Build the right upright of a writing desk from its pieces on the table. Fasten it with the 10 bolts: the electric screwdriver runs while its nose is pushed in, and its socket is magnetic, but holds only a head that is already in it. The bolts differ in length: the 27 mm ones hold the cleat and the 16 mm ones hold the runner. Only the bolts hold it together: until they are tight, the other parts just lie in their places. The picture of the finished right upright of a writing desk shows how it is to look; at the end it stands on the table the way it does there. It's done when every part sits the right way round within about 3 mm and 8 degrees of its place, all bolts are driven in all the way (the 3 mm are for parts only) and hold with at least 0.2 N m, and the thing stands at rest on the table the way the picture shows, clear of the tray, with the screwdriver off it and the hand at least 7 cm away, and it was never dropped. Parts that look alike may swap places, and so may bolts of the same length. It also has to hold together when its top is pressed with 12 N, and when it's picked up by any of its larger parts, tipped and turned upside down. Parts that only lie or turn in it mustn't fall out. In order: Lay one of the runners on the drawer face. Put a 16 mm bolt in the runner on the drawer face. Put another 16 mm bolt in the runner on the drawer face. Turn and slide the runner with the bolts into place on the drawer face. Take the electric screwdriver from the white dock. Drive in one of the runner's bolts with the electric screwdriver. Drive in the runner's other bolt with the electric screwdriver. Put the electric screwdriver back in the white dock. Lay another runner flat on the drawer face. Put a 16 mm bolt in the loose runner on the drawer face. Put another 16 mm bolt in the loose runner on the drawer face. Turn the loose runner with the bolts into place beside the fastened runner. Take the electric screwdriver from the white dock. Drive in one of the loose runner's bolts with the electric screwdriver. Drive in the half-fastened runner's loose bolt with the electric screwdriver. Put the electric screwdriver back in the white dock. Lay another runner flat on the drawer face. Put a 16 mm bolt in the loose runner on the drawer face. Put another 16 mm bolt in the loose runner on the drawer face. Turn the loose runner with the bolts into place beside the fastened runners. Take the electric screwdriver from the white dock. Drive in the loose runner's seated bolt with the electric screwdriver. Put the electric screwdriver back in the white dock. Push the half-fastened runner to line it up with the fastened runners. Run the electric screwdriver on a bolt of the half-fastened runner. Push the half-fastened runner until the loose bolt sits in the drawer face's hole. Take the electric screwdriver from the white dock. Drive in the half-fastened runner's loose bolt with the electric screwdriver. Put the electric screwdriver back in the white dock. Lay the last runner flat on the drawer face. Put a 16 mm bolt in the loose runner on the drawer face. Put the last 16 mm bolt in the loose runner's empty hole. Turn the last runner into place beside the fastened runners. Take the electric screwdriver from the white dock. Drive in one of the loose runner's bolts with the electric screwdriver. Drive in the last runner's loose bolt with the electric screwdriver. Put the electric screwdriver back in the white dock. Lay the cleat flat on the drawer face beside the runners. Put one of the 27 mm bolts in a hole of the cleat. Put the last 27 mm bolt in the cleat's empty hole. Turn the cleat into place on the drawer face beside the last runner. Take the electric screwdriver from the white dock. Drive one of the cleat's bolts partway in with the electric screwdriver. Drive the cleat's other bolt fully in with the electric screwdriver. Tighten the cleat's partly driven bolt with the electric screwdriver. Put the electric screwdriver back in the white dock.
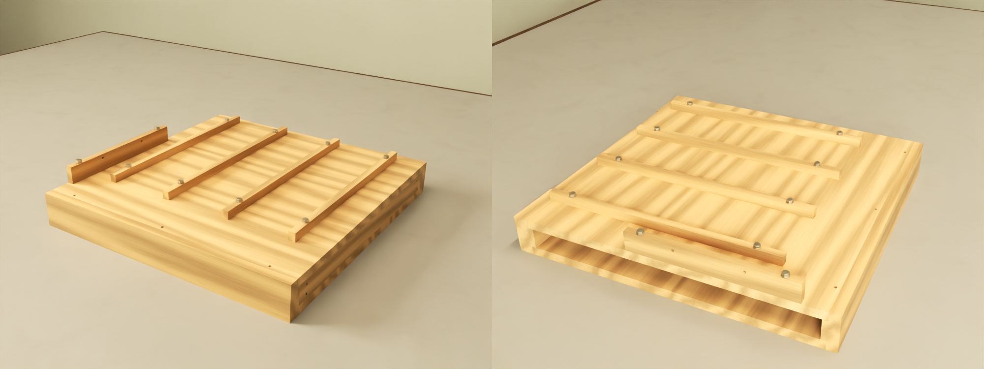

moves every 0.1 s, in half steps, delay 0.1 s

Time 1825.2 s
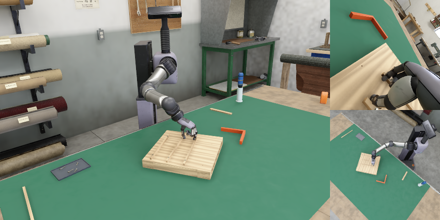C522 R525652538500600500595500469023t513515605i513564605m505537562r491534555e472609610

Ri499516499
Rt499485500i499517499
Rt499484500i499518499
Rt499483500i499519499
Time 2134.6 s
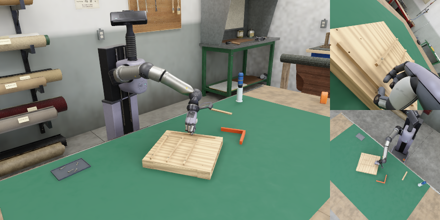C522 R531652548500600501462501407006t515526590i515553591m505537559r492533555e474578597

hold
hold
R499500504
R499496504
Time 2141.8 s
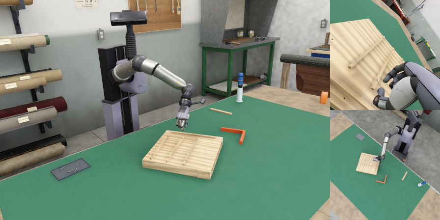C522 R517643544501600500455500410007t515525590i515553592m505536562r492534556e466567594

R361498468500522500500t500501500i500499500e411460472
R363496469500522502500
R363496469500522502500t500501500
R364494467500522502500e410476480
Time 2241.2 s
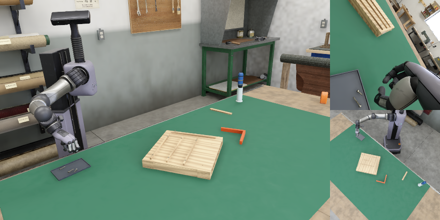C522 R395641492500600499593500464002t514528590i515551591m506536562r492534555e338606562

hold
R499494506
hold
hold
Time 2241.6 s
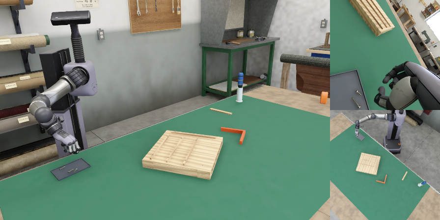C522 R396642491500600500593500464002t514528590i515551591m506536562r492534555e338606562

hold
hold
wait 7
R501496504
R503496506
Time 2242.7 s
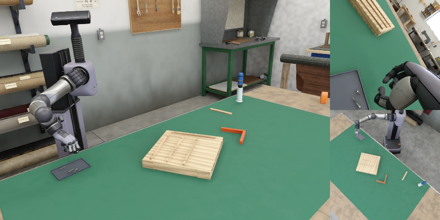C522 R396642491500600500593500464002t514528590i515551591m506536562r492534555e338606562

hold
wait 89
R502498502
R506498503
R510498501
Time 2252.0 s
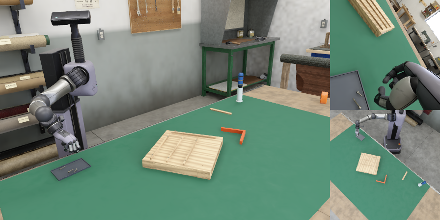C522 R396641492500600500593500464002t514528590i515551591m506536562r492534555e338606562

R510498501
hold
R504498503
hold
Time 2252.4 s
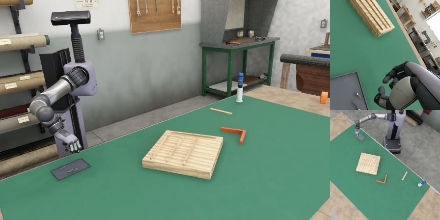C522 R397641492500600500593500464002t514528590i515551591m506536562r492534555e338606561

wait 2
Ri500500501
Rt500501499i500497502
Rt501503496i499497509
Rt502507488i499493512
Rt503508482i499491510
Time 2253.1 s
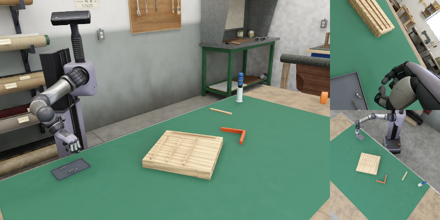C522 R398641492500600500593500464000t515530588i515549598m506536562r492534555e338606561

Ri500492504
Rt501502489
Rt500500494i501496499
Rt500500497i500499500
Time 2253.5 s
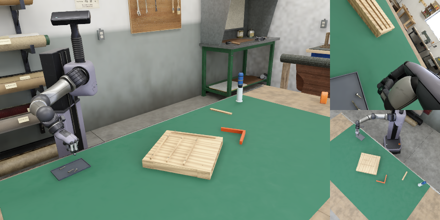C522 R398641492500600500593500464000t517537570i514541605m506536562r492534555e338606561

Rt500500498
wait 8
R502514502
R502534502
R502554502
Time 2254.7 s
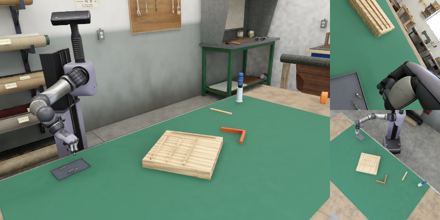C522 R398642492500600500593500464000t517537568i514540605m506536562r492534555e338606561

R501566504
R502568502500500498500
R502566502
R502558500
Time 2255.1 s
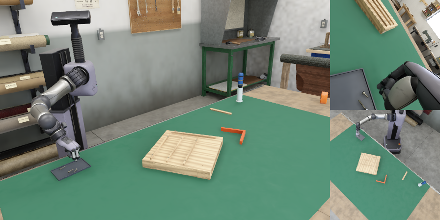C522 R398651492500600500593500464000t517537568i514540605m506536562r492534555e338608562

R502546502
R502530502
hold
hold
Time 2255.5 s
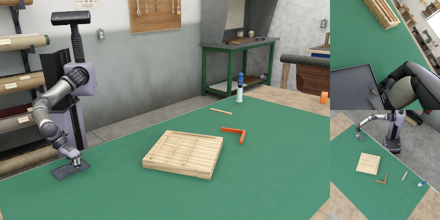C522 R398659492501600500593500464000t517537568i514540605m506536562r492534555e339610562

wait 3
R502498502
hold
R502500502
R502502502
R500504502
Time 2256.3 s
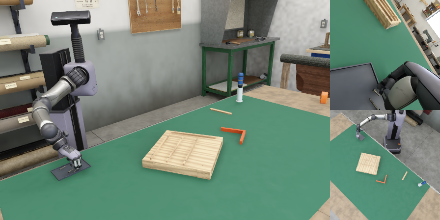C522 R398660492501600500593499464000t517537568i514540605m506536562r492534555e339610562

hold
R500502500
R500502500
R502504502
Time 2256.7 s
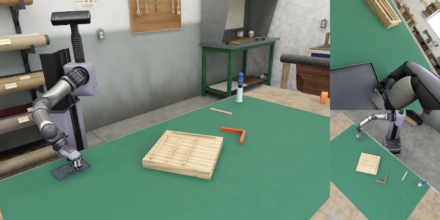C522 R398661492501600500593499464000t517537568i514540605m506536562r492534555e339610562

hold
R500498502
R500498502
hold
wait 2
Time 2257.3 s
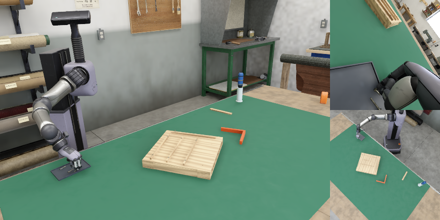C522 R398661492501600500593499464000t517537567i515540604m506536562r492534555e339610562

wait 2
R497498504
R491496505500498502500
R485494508
R479496507
R477498507
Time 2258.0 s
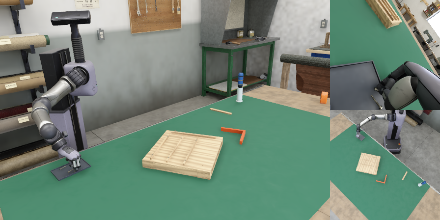C522 R396661492500600500594500465000t517537567i514540604m506536562r492534555e338610562

R479498507
R479498507
R477498507
R477498507
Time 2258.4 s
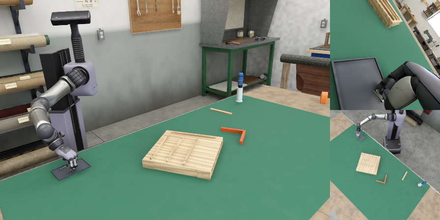C522 R393661493500600500594500465000t517537568i514540604m506536562r492534555e335611564

R477498507
R481498505
R487498504
hold
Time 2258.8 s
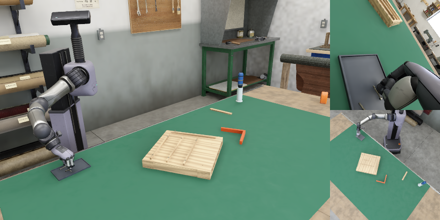C522 R389661494500600500594500465000t517537567i514540604m506536562r492534555e333611565

hold
hold
hold
hold
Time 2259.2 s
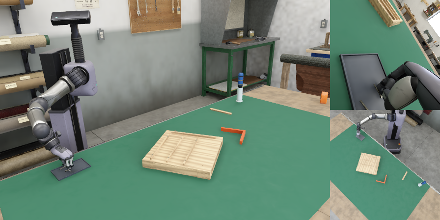C522 R389661494500600500594500465000t517537568i514540604m506536562r492534555e332611565

R502494502
R504472501
R506446501
R506418503
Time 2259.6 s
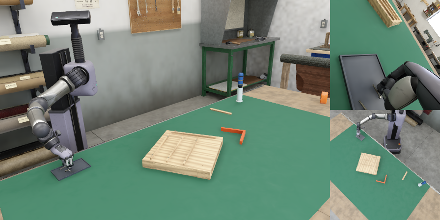C522 R389659494500600500594500465000t517537567i514540604m506536562r492534555e332611565

R503404505e497478495
R501410504
R499428504
R498456502
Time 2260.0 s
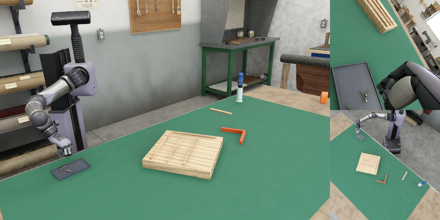C522 R389645494500600500594500465000t517537567i514540604m506536562r492534555e331608565

R500476502
hold
hold
hold
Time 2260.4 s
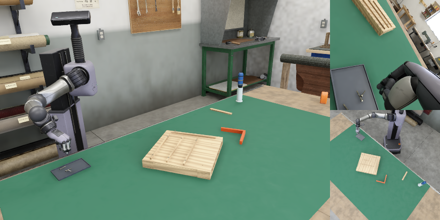C522 R389641494500600500594500465000t517537567i514540604m506536562r492534555e331606564

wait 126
Rt500500503i499505501
Rt499497519i498518504
Rt497480534i498535503
Rt496460532i499540500
Rt496456518i500534496
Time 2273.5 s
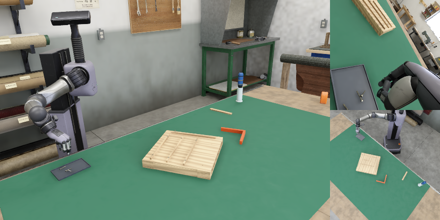C522 R389641494500600500594500465000t516534586i513555608m506536562r492534555e331606564

Rt498472505
Rt499486498
Rt500495499
hold
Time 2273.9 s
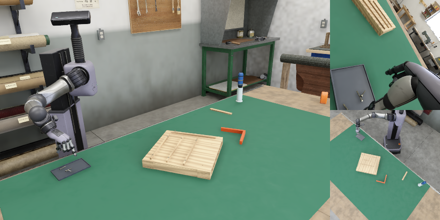C522 R389641494500600500594500465056t513493604i513586605m506536562r492534555e331606564

Rt500506500i500494500
Rt500512497i500488493
Rt500515491i500488491
Rt500513487i500489487
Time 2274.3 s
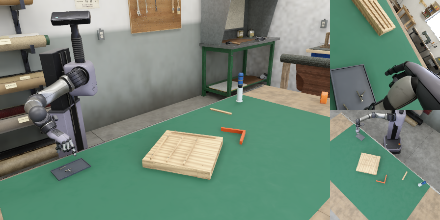C522 R389641494500600500594500465049t513497604i513580604m506536562r492534555e331606564

Rt500510490i500490492
Rt501510494i501489496
Rt501511498i501490499
Rt501512499i501488500
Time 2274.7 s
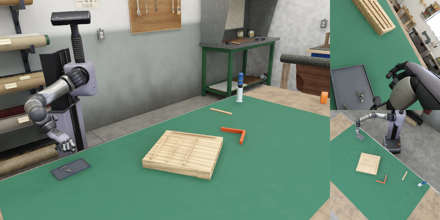C522 R389641494500600500594500465026t513512592i513565592m506536562r492534555e331606564

Rt501509500i502489500
Ri501494500
Rt501504500i501496500
Rt500501499i500498499
